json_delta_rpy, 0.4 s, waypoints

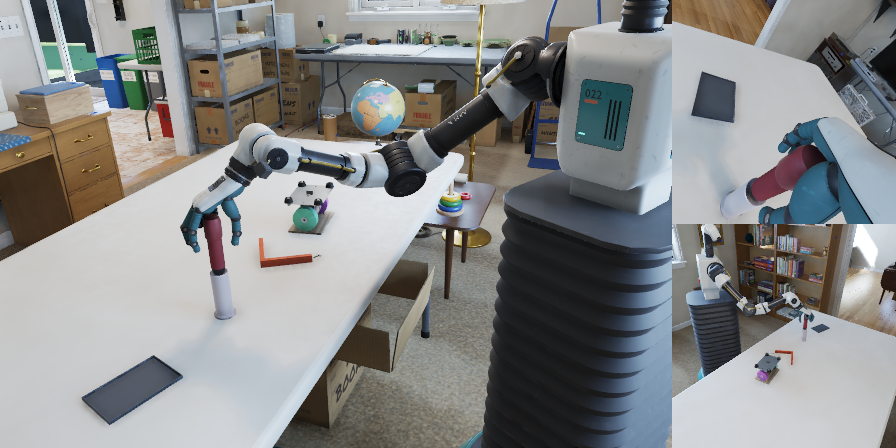R 584 -502 178, 8 3 -100, 96 -26 7, 64, tips 15 7 124, 24 86 126, 6 87 125, -10 41 66, -21 39 60. Base. Camera 959 462 682, -52 -74 -43, -80 59 -4

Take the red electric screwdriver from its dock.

{"arm": {"position": {"x": -2.1, "y": 0.8, "z": -9.8}, "grip": 0.67, "thumb": {"thumb_x": -0.2, "thumb_y": -0.1, "thumb_z": -0.2}, "index": {"index_x": 0.2, "index_y": 0.3, "index_z": -0.5}, "middle": {"middle_x": 0.0, "middle_y": 0.3, "middle_z": -0.1}, "ring": {"ring_x": 0.0, "ring_y": -0.1, "ring_z": 0.0}, "little": {"little_x": 0.3, "little_y": 0.2, "little_z": -0.1}}}
